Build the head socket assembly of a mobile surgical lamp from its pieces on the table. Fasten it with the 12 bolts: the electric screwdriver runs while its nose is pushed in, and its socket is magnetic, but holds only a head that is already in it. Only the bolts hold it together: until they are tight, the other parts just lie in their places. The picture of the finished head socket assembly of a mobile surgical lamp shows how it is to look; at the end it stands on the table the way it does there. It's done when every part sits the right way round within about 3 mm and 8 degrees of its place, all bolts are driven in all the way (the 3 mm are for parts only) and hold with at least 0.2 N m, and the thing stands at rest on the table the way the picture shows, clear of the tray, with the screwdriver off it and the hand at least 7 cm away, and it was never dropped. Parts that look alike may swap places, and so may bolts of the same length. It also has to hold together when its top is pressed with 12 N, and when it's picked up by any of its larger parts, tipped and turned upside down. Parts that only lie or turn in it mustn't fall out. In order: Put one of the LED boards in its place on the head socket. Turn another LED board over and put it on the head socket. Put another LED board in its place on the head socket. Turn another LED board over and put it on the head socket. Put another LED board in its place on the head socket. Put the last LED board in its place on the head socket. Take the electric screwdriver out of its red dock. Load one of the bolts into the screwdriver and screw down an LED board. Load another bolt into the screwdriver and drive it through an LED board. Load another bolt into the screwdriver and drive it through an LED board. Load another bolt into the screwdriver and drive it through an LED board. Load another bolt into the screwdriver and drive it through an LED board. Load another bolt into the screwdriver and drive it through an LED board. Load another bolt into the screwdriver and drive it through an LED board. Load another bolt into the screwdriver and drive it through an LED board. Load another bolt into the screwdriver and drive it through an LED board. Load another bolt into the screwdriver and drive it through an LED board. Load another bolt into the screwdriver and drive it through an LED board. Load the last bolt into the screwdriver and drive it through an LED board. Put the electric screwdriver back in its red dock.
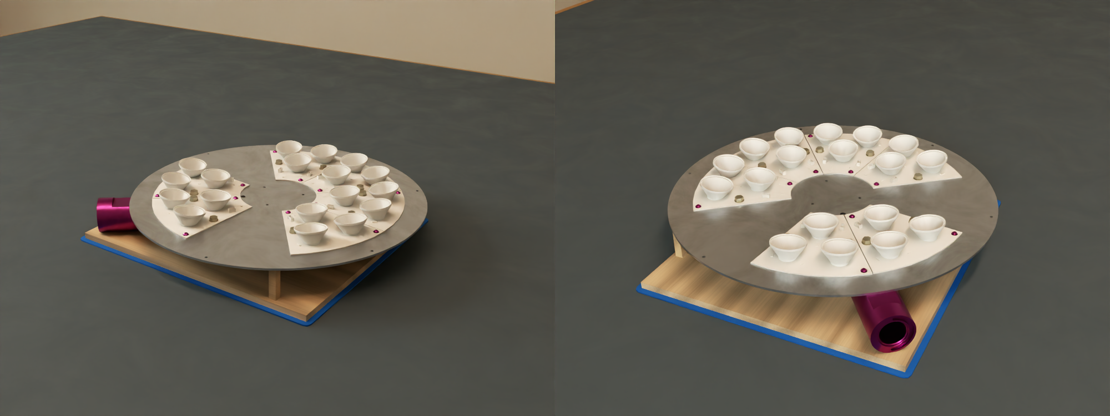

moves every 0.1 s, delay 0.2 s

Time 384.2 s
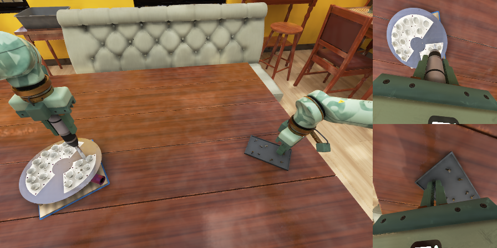C546 R583634348498600505417501444007e620547288 L418595334497600500599503513032e383535269 E492546

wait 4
R500500500500500500503 L500499499
R500500500500500500503
R500500499
hold
hold
L500500500
R500500499500500500491 L500501500
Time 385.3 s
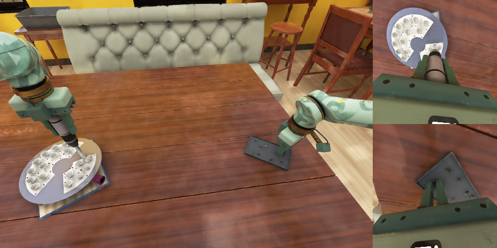C546 R583634348498600505417501444009e620547288 L418595334496600500599503513032e383535269 E492546

L500502499
L500503499
R500500500 L500504499
L499504500
L500504499
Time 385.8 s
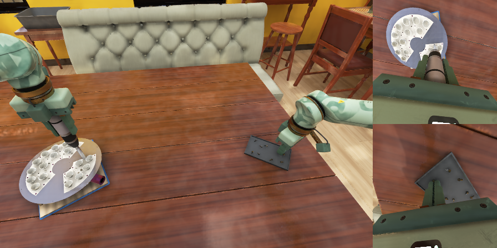C546 R583634348498600505417501444002e620547288 L418596334496600501599503513032e382535269 E492546

hold
L501504500
hold
hold
L499503500
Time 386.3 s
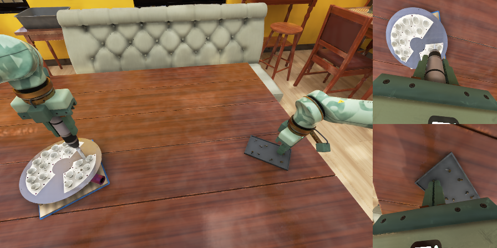C546 R583634348498600505417501444002e619547288 L418597334496600500599504513032e383535270 E492546

hold
L500503499
hold
hold
L500504500
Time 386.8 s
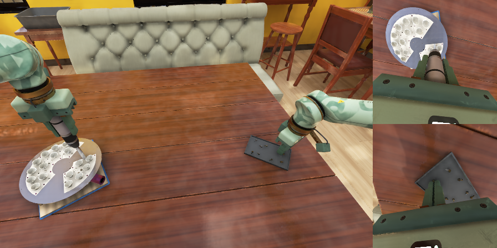C546 R583634348498600505417501444002e619547288 L418597334496600500599504513032e383536270 E492546

hold
hold
hold
hold
L500504499
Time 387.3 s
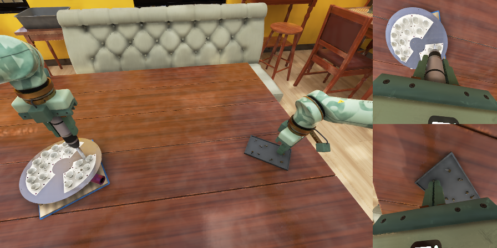C546 R583634348498600505417501444002e619547288 L418597334496600500599504513032e383536270 E492546

hold
hold
L500503500
hold
hold
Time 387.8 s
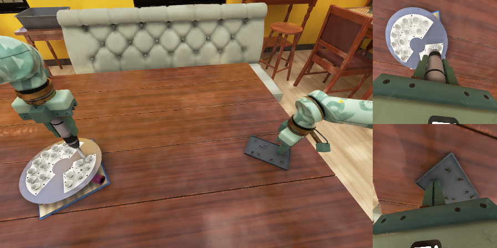C546 R583634348498600505417501444002e619547288 L418597334496600500599504513032e383536270 E492546

hold
L500504500
hold
hold
hold
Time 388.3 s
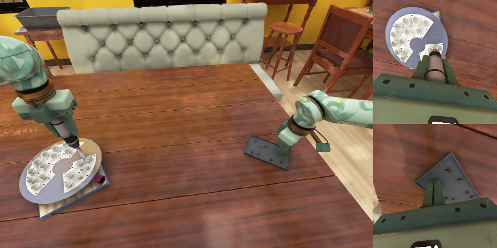C546 R583634348498600505417501444002e619547288 L418597334496600500599504514032e383536270 E492546

hold
hold
hold
hold
hold
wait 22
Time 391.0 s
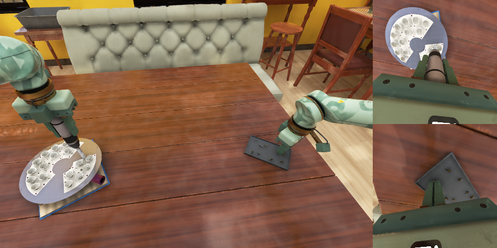C546 R583634348498600505417501444002e619547288 L418597334496600500599504513032e383536270 E492546

hold
hold
hold
hold
hold
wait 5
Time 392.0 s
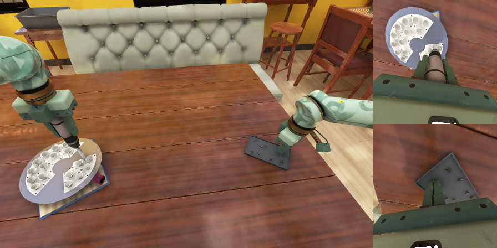C546 R583634348498600505417501444002e619547288 L418597334496600500599504513032e383536270 E492546

hold
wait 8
R500499500
R500496500 L500503499
R498492500500498501500 L500502499
R491488498499491502500 L500500499
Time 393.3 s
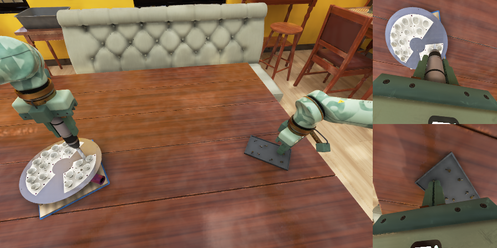C546 R583634348498600505417501444002e620547288 L418597334496600500599504513032e383536270 E492546

R483486497499482504500e498491503 L500498500
R471487494499470507500 L500496500
R461490492499459510500 L500493499
R455495489500452512500 L501489499500499500500
R452498488502450514500 L503486498500497500500
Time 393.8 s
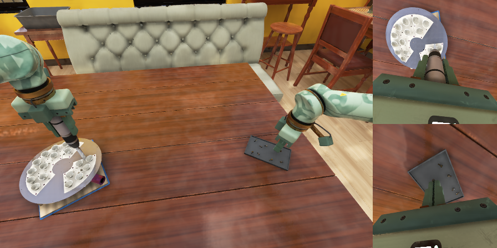C546 R576628346491600502435496424002e619545288 L418597334496600500599503513032e383536270 E492546

R449499488504449515500 L508486497500493500500
R449499489507449517500 L511485496500489500500
R450498489509450519500 L515484495500486500500
R450498489511451521500 L518483494500484500500
R450498489513452522500 L520485493500483500500
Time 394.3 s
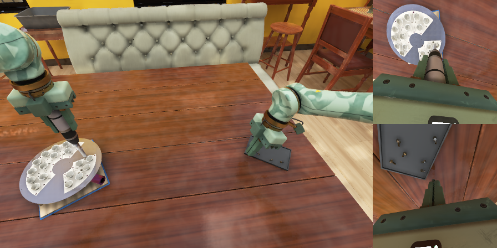C546 R550627338470595488525496403002e612548295 L420591333497600500597503523032e383532270 E492546

R450498489515454523500 L520488492500483500500
R450497489517455525500 L521492492500483500500
R451497490519457526500 L522495492500484500500
R451497490521459528500 L524497492500484500500
R451497490522460529500 L524498492500483500500
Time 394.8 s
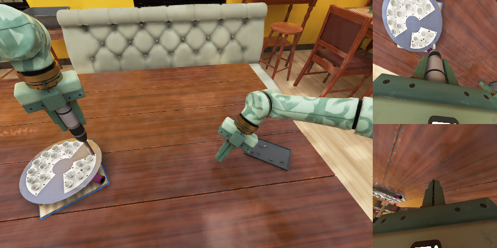C546 R524625331450582473584539462002e601556302 L431584330496600499585504552032e386525272 E492546

R452497490524462530500 L524499492500483500500
R452496490526465531500 L524499491500483499500e512488506
R453497490527468532500 L524499491500483499500
R453497490527470532500 L523497491500483500500
R454499491528473532500e468523501 L523499491499483500500
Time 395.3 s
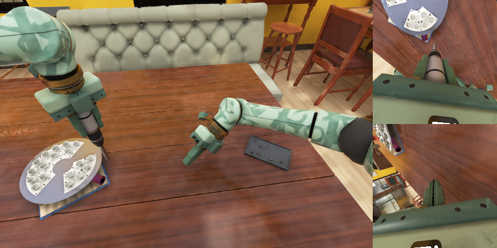C546 R498626326434564460548577543002e586568305 L443585326497600498565504576032e392520275 E492546

R456498492528475532500 L523499492500483500500
R458499491528478532500 L520500493500486500500
R460499491528480532500 L517500494500489500500
R466502492525484528500 L511503495500492500500
R473504494520488523500 L506505497500495500500
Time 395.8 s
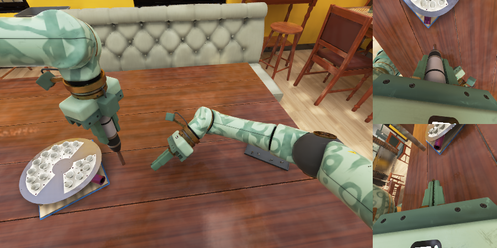C546 R473625322424543451473548583002e566578303 L455584322498600497538504592032e398515279 E492546

R482505496514492516500 L503506498
R490504497509495509500 L501506499
R496502499505498504500 L501504499
hold
L500500499
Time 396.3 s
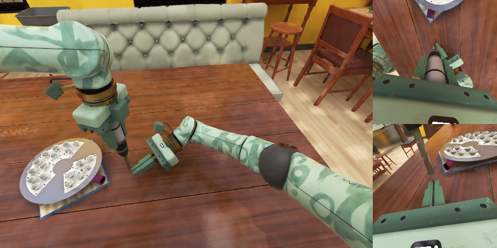C546 R460627320421530446444504583002e550582300 L458588321498600496530504595032e401516281 E492546

hold
hold
hold
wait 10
L501502500
L501505500
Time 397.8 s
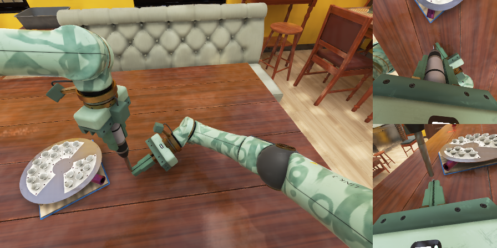C546 R459627321421530446444503583002e550582300 L458589321498600496530504595032e401516281 E492546

R500499499 L500505500
L500503500
L500501499e500498500
Re500500500 L500500499500503500500
R501499500 L500500500500514500500
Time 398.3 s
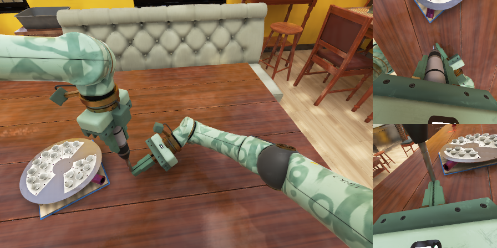C546 R459627320421530446444503583002e550582300 L459591321498600496530504595032e401518282 E492546

L500500499500524500500
L500501499500529500500
L500499500500530500500
L500499500500530500500
L500499499501530500500
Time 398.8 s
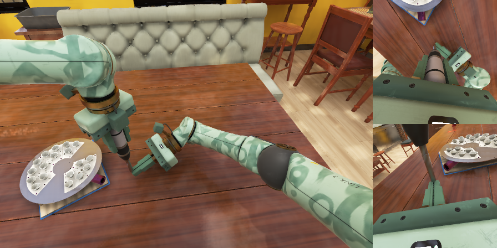C546 R459627320421530446444503583001e550582300 L459592321497600497563504578032e400521282 E492546

L500500499501529500500
L500500500500529500500
L500499500500530500500
L501499499500530500500
L501499499501530500500
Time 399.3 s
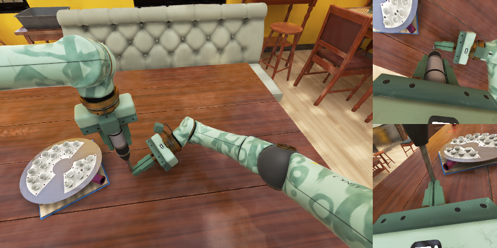C546 R459627320421530446444503583002e550582300 L460592321497600499596503527032e398528282 E492546

L501500500501530500500
L500500500500529500500
L500499500500529500500
L501499499501530500500e499506500
L501499499501530500500
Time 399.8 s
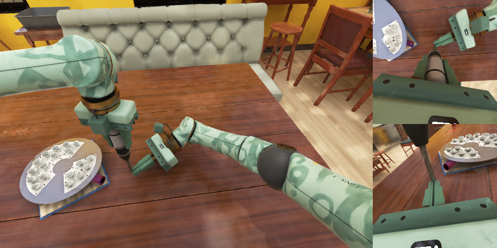C546 R459627321421530446444503583001e550582300 L460592321497600501596503471032e398533283 E492546

L501499500500530500500
L500500500500530500500
L500500499501529499500
L500499499501527499500
L500499500500516500500
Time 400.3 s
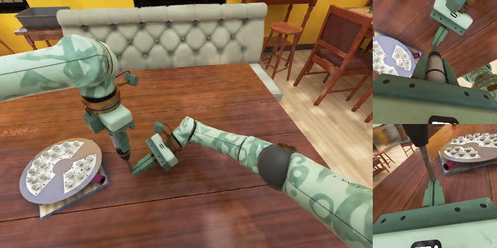C546 R460627321421530446444503583002e550582300 L461592320498600503565503424032e397537283 E492546

hold
hold
hold
L500499499501500500500
hold
hold
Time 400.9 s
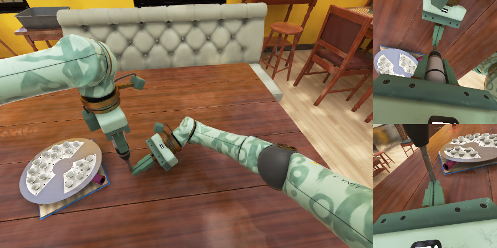C546 R460627321421530446444503583001e550582300 L461592320499600502554503416032e398539283 E492546

hold
hold
R500499499500500501519
hold
R500499499500500500500
hold
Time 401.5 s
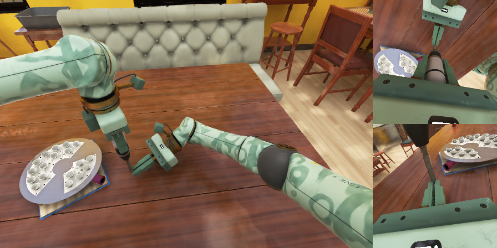C546 R459627320421530446444502583018e550582300 L460592320499600503553503416032e397539283 E492546

hold
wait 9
R500499500
R503499501 L499496500500499500500
R506497503499501499500 L496493501500497500500
R511495505495503495500 L488492505500492500500
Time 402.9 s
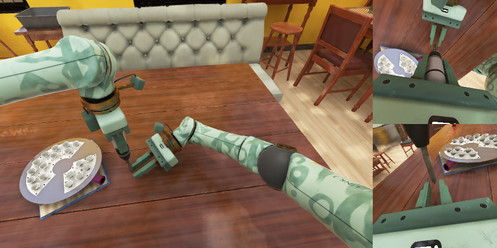C546 R460627321421530446444503583020e550582300 L460592320499600503554503416032e397539283 E492546

R516493507491505490500 L478492509500487500500
R522493508486509483500 L467493514500480500500
R528494509480513476536 L458495517500475500500
R532497509476517472500 L454498518500473500500
R534499510473520470500 L453499519501471501500
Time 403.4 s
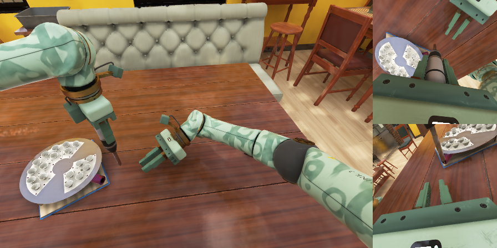C546 R469624324422537449457527586026e559580302 L449589326498600502573503432032e393536279 E492546

R536501510472522469500 L452498520501471501500
R537502509473524469500 L452498521500471501500
R538503510474527469500 L452499521500471500500
R539502511474530469500 L455500520501473500500
R539502512475532470500 L462501516501478501500e500497499
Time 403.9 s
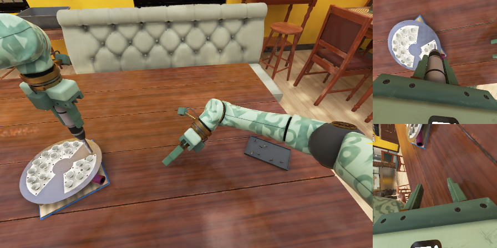C546 R488624329430557457521574564056e576572306 L422589337497600501598503479032e386535273 E492546

R540501512476534470500 L471503512501483501500
R541501512477536471500 L483502507501490501500
R541502512479539472500 L493503503500495501500
R541501512480541474500 L499501501500498500500
R542500512482542475500
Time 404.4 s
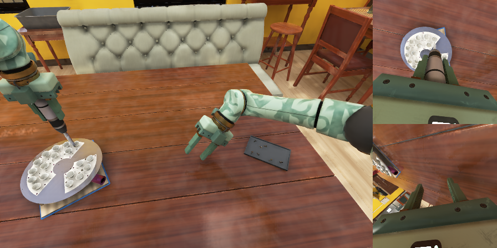C546 R510625335443576469581558495056e588561306 L406592344497600500599503512032e386536273 E492546

R542500512484543476500 L500498499
R541501512486545477500
R541501512487547479500
R542501512489548480500
R542501512492548481500
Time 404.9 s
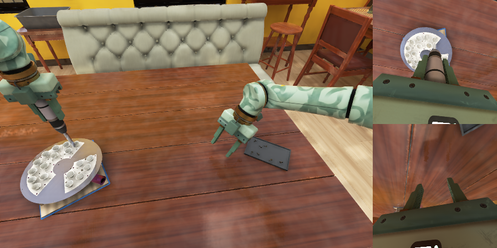C546 R530625342462591483559510420056e598551304 L406592345497600500599503513032e386536273 E492546

R541501512494549483500
R540501511496550485500
R541501511498549486500
R537503510500545488500e508493496
R532504509501539490500
